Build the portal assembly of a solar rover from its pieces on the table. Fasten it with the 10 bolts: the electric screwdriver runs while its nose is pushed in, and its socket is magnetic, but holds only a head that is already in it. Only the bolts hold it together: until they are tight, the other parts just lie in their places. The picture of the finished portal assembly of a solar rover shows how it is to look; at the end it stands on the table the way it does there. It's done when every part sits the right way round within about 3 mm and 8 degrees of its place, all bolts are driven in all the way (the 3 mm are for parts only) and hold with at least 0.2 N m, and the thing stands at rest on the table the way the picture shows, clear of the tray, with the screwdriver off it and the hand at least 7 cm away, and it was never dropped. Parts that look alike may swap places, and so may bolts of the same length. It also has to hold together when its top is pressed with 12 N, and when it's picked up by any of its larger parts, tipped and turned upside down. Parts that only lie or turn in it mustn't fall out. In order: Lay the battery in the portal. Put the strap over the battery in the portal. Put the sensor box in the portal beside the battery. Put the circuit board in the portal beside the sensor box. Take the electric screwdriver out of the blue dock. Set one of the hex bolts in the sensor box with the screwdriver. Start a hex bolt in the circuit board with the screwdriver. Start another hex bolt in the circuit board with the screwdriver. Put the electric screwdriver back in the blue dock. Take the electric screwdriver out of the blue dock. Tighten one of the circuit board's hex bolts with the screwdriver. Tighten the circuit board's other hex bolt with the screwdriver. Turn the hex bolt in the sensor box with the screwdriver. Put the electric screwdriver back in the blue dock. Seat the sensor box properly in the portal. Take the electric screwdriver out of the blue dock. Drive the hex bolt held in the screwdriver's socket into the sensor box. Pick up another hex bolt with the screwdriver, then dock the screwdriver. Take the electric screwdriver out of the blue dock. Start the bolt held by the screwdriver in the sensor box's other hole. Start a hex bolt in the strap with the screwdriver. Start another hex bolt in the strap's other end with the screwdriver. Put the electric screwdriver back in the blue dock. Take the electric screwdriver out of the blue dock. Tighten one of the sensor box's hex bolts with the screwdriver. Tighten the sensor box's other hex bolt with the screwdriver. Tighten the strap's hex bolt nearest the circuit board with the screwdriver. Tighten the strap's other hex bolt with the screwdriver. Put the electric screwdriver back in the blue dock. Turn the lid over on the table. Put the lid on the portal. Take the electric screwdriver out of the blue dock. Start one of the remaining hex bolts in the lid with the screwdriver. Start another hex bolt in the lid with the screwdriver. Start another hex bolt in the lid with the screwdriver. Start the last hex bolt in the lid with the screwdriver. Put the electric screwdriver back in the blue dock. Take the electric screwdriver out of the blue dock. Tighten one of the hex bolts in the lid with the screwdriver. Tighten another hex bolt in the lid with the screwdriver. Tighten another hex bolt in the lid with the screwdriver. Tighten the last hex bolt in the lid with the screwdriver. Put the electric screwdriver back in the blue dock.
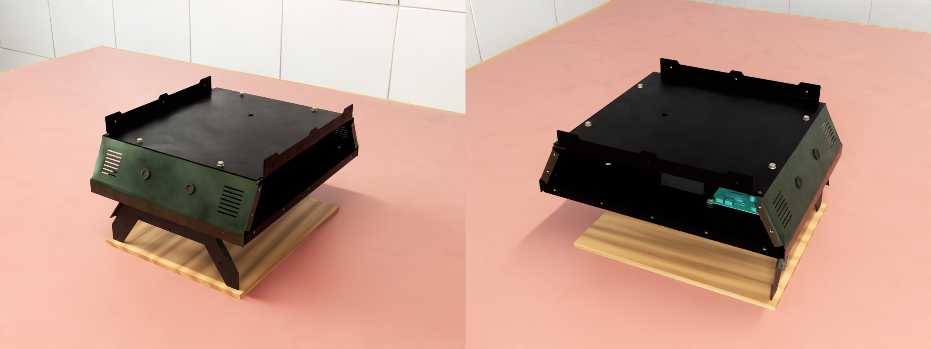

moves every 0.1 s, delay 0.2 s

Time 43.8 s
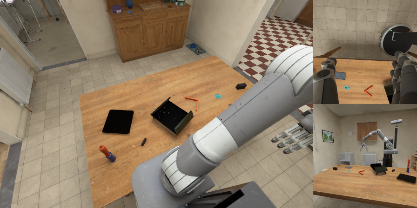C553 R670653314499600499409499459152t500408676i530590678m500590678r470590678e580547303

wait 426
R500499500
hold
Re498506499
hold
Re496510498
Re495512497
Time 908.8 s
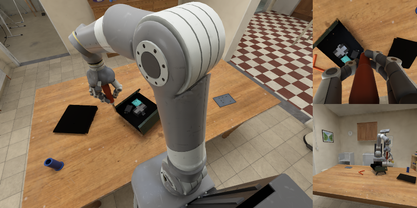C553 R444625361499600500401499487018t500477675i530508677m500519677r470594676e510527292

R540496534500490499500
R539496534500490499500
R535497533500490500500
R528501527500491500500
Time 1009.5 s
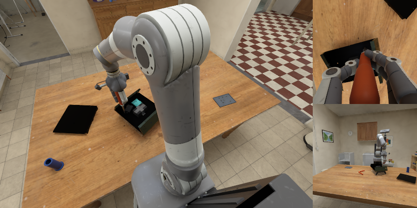C553 R453643370500600500445500584018t500478675i530507677m500519677r470594676e507529300

R498499501501473500500
R498499501501472500500
R498499501500472500500
R498499501500472500500
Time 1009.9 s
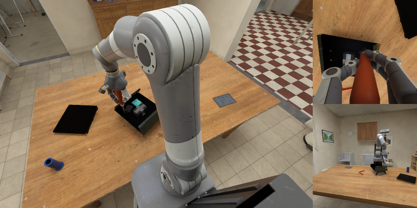C553 R452643370500600500415500553018t500478675i530507677m500519677r470594676e507530301

R498499501500472500500
R498499501500472500500
R498499500500472500500
R498499499500472500500
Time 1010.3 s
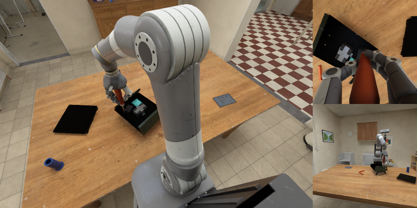C553 R451643371500600500401500511018t500478675i530507677m500519677r470594676e508530302

R497499499500472500500
R497499499500472500500
R497499498500472500500
R498499498500473500500
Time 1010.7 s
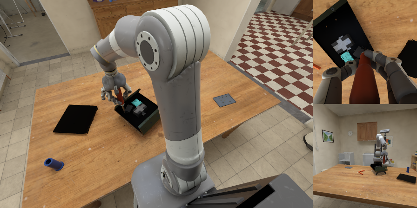C553 R449643370500600499405500468018t500478675i530507677m500519677r470594676e508530303

R498499499500472500500
R498499499500472500500
R499500498500472501500
R499499498500472501500
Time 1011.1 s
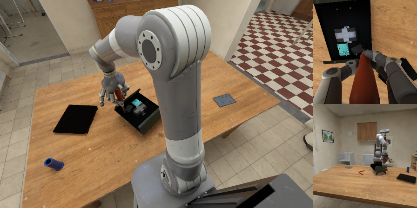C553 R448643369500600499428500431018t500478675i530507677m500519677r470594676e509530304

R499499497500472500500
R499499498500475500500
R500499498500479500500
R500499498500484500500
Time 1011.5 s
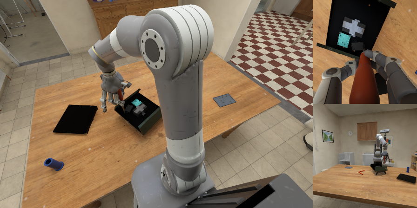C553 R448643368500600499464499407018t500478675i530507677m500519677r470594676e510530304

R500499498500488501500
R500499499500493501500
R500499499500497500500
R499499500
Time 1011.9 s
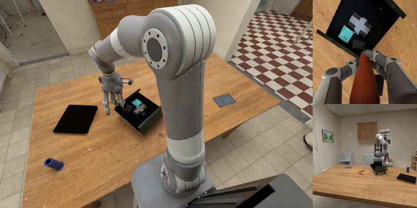C553 R448643367500600499486499401018t500478675i530507677m500519677r470594676e511530304

hold
hold
hold
hold
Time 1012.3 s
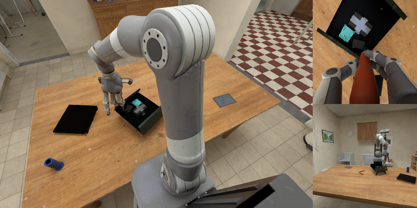C553 R448643367500600499488499401018t500478675i530507677m500519677r470594676e511530304

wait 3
R500498500
R501496500
R501494500
R500492499
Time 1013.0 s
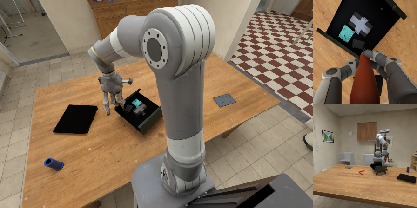C553 R448643367500600499488499401018t500478675i530507678m500519677r470594676e511530304

R500489499
R499484500
R500482500
R501485500
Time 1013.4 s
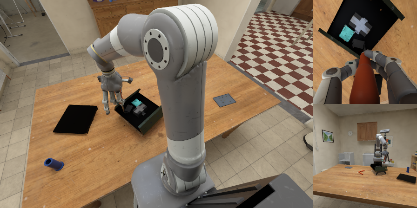C553 R448639367500600499488499401018t500478675i530507678m500519677r470594676e512529302

R501491500
hold
hold
hold
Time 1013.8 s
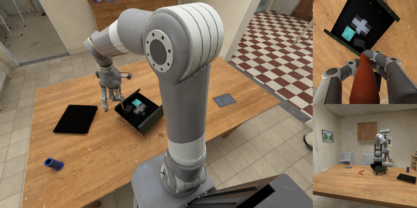C553 R448634367500600499488499401018t500478675i530507678m500519677r470594676e512529301

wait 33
Ri500488495
hold
hold
hold
hold
hold
hold
hold
hold
hold
hold
hold
hold
hold
hold
hold
hold
hold
hold
hold
hold
hold
hold
hold
hold
hold
hold
Ri500488494
hold
hold
hold
hold
hold
hold
hold
hold
hold
R500499500500503500500
R499499501500509500500
R499500501500516500500
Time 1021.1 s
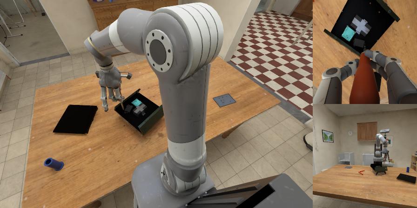C553 R448634367500600499488499401018t500478675i530507678m500519677r470594676e512529301

R500500502500523500500
R501501503500530500500
R502501504500537500500
R502502503500541500500
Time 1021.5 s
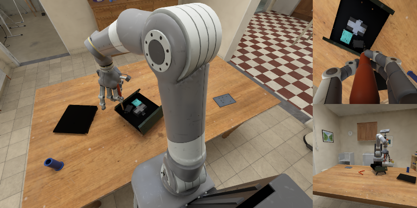C553 R448634367500600499464499407018t500478675i530507678m500519677r470594676e511529301

R502503502500542499500
R503503502500542499500
R503503502500543500500
R504502501500542500500
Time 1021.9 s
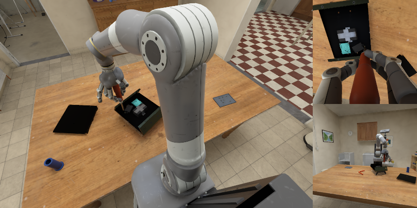C553 R448636369500600500417500444018t500478675i530507678m500519677r470594676e510529301

R504502500500542500500
R505502500500542500500
R505501500500542500500
R504501499500542500500
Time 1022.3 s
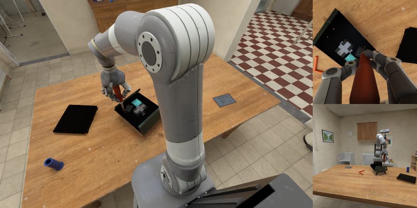C553 R450638370500600500400500507018t500478675i530507678m500519677r470594676e509529301

R504502497500542500500
R504502497500542500500
R503502497500542500500
R502502496500543500500
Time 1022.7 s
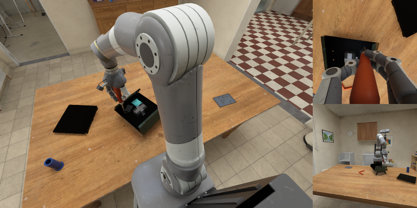C553 R452639370500600500425500567018t500478675i530507678m500519677r470594676e509529300

R501502495500542500500
R502502495500542500500
R501502496500542500500
R500502496500542500500
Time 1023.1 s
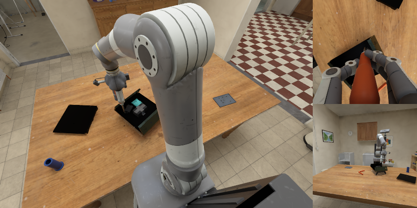C553 R454640369500600500482500598018t500478675i530507678m500519677r470594676e508529298

R499502496500542500500
R498501497501542500500
R498499497501543500500
R498498497500542500500
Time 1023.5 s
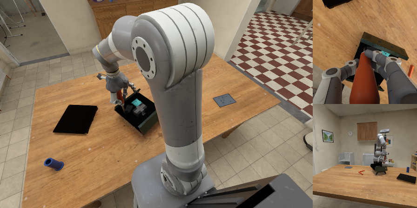C553 R454642367500600500546500589018t500478675i530507678m500519677r470594676e507529297

R498498498500542501500
R497498498500542501500
R497498498500543500500
R497499499500543500500
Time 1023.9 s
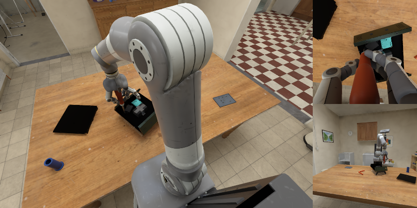C553 R453642365500600500591500542018t500478675i530507678m500519677r470594676e507528295

R496499500500542500500
R496499501500538500500
R496499500500533500500
R498499500500526500500
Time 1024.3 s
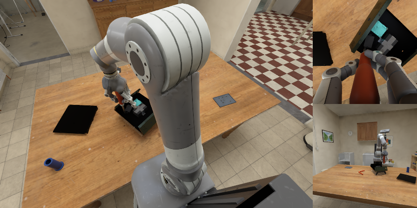C553 R452642364500600500597500477018t500478675i530507678m500519677r470594676e505529295

R499499500500519500500
R500499500500512500500
hold
hold
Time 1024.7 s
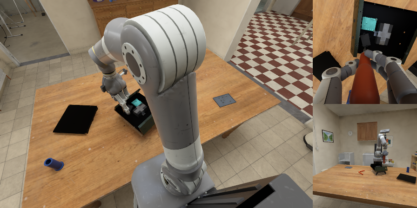C553 R450642364500600500579500439018t500478675i530507678m500519677r470594676e504529295

hold
hold
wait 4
R500499500500501499500
hold
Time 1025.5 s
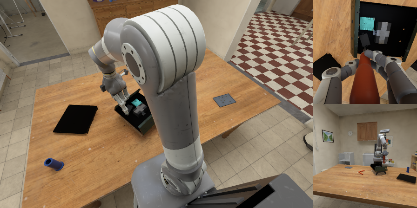C553 R450642364500600500577500436018t500478675i530507678m500519677r470594676e504529295

R500499501
R500500501
R501501501
hold
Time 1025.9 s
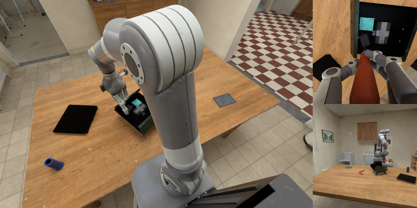C553 R450642365501600499576499436018t500478675i530507678m500519677r470594676e503529295

R500501500
R500502500
hold
hold
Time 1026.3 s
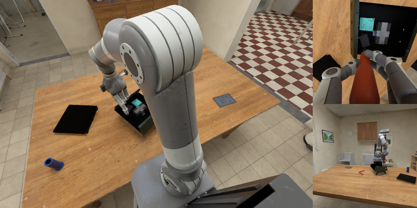C553 R450643365501600500576499436018t500478675i530507677m500519677r470594676e503529295

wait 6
R500501499500499500500
R500501499500495501500
R501501499500490501500
R502502499500486500500
R502500499500481500500
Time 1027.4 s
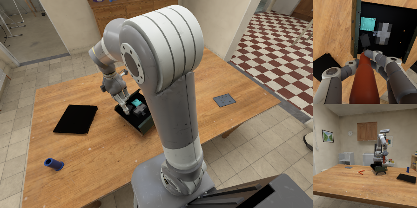C553 R450643365500600500580500440018t500478675i530507677m500519677r470594676e503529295

R503499499500476500500
R503499499500473500500
R503500499500472500500
R503500500500472500500
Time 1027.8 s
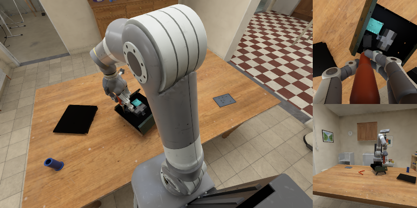C553 R451643364500600500595500469018t500478675i530507677m500519677r470594676e504529295

R503500500500472500500
R502500500500472499500
R502500501500472499500
R502500501499472500500
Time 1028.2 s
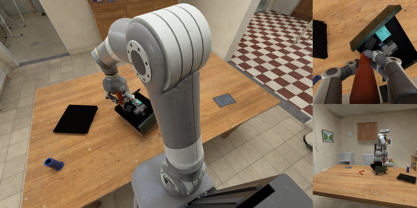C553 R453643365500600501599500512018t500478675i530507677m500519677r470594676e506528295

R502500502499472500500
R501500502500472500500
R502500501500473500500
R502500501500472500500
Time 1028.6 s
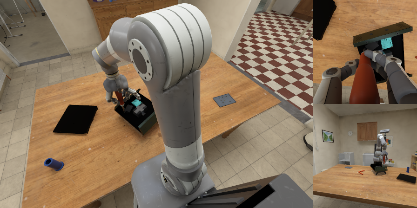C553 R453643366500600501585499553018t500478675i530507677m500519677r470594676e506529296

R501500502500472500500
R501500503500472500500
R501500503500472500500
R502500503500472500500
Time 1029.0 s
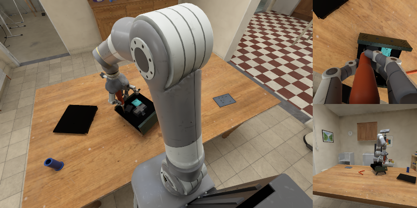C553 R454643367500600501554499584018t500478675i530507677m500519677r470594676e507529297

R502500503500472500500
R501500503500472500500
R500500503500472500500
R500500502500472500500
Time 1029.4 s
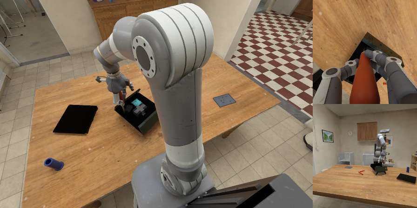C553 R454643368500600501513499599018t500478675i530507677m500519677r470594676e507529298

R499500502500472500500
R499500502500472500500
R499500502500472500500
R498500502500472500500
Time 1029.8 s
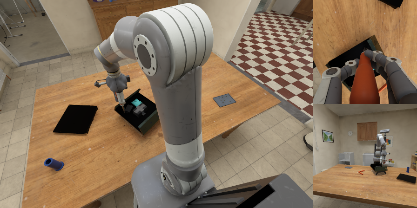C553 R454643369499600501469499595018t500478675i530507677m500519677r470594676e508529299

R498500502500473500500
R498500502500472500500
R498500502500472500500
R498500501500472500500
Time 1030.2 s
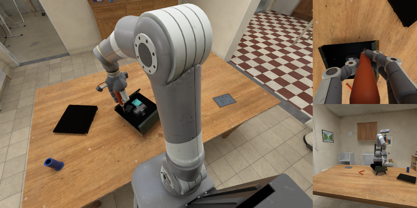C553 R453643370499600500432499573018t500478675i530507677m500519677r470594676e508529300

R497500501500472500500
R497500501500473500500
R497500501500473500500
R498500501500472500500
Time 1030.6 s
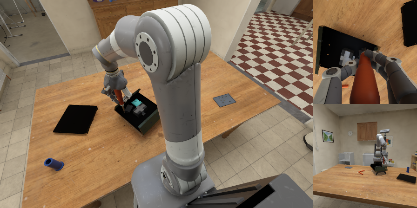C553 R451643371499600500407500537018t500478675i530507677m500519677r470594676e508530302

R498500500500472500500
R498499500500472500500
R497500499500472500500
R498500499500472500500
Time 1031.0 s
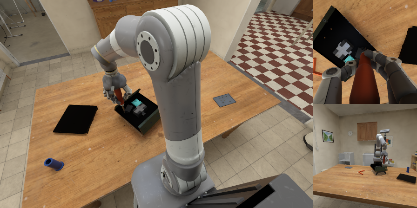C553 R450643370500600500400500494018t500478675i530507677m500519677r470594676e508530303

R498499499500472500500
R498499499500472500500
R498499498500472500500
R498499498500472501500
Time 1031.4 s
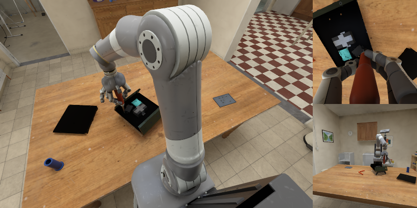C553 R449643370500600500412500452018t500478675i530507677m500519677r470594676e509530304

R498499498500472500500
R498500498500472500500
R498500498500472500500
R500500498500474500500
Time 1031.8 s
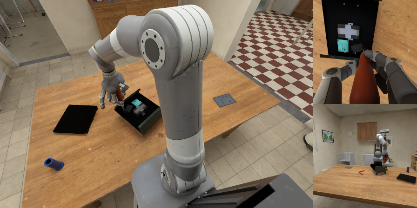C553 R448643368500600500442500419018t500478675i530507677m500519677r470594676e510530304

R500500498500477501500
R500500498500481501500
R500500498500487500500
R499499499500491500500
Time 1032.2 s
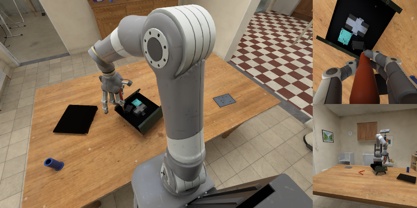C553 R448643367500600499477499403018t500478675i530507677m500519677r470594676e511530305

hold
hold
hold
hold
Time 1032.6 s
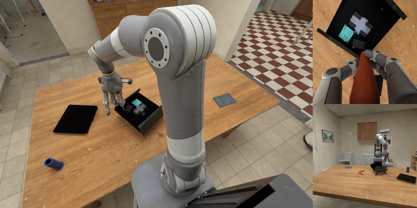C553 R448643367500600499488499401018t500478675i530507677m500519677r470594676e511530305

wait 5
R500499499
R500497499
R500495499
R500493500
R499491500
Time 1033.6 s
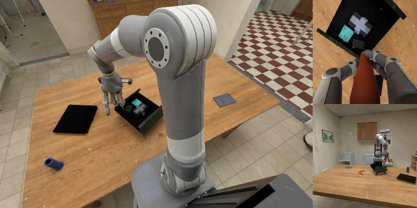C553 R448643367500600500487500401018t500478675i530507677m500519677r470594676e511530304

R499486501
R499482500
R500482500
R501486499
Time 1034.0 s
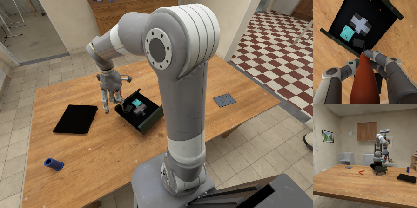C553 R448638367500600500487500401018t500478675i530507677m500519677r470594676e512530303

R501492500
R500497500
hold
hold
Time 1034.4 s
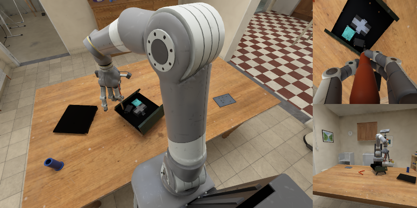C553 R448633367500600500487500401018t500478675i530507677m500519677r470594676e513529301

hold
hold
Ri500488495
hold
hold
hold
hold
hold
hold
hold
hold
hold
hold
hold
hold
hold
hold
hold
hold
hold
hold
hold
hold
hold
hold
Ri500488494
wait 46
R500499500500503500500
R501500501500509500500
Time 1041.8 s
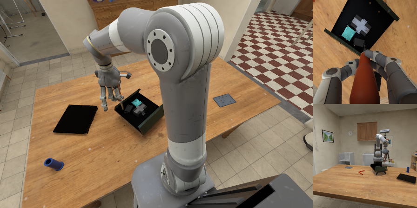C553 R448633367500600499487499401018t500478675i530507678m500519677r470594676e512529301

R501500502500516500500
R501501502500523500500
R501501502500530500500
R502501503500537500500
